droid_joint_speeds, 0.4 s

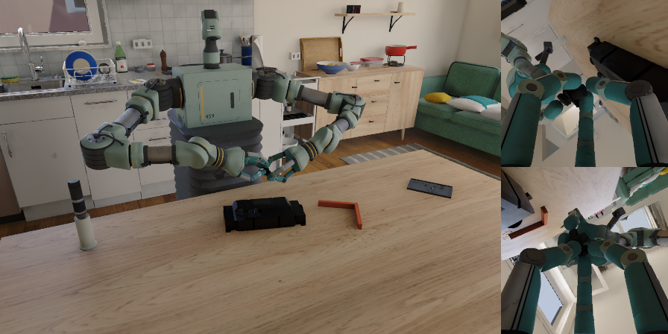R joints 73 44 -87 120 -80 29 106, 408 34 140, -1 92 -38, -51 32 80, 11, tips 0 -13 147, 12 7 147, -12 7 147. L joints 71 56 -91 117 -56 34 103, 412 57 108, 0 -92 -39, 0 39 -92, 10, tips 0 10 143, 13 -5 143, -13 -5 143. Torso joints 267. Base. Camera 1377 -440 625, -83 37 -41, 41 91 -1

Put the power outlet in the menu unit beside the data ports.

[0.00, -0.01, -0.01, 0.00, -0.02, -0.01, 0.02, 0.92, 0.000, 0.000, 0.000, 0.000, 0.000, 0.000, 0.000, 0.000, 0.000, 0.00, 0.00, 0.00, 0.00, 0.00, 0.00, 0.00, 1.00, 0.000, 0.000, 0.000, 0.000, 0.000, 0.000, 0.000, 0.000, 0.000, 0.000, 0.000, 0.000, 0.000]
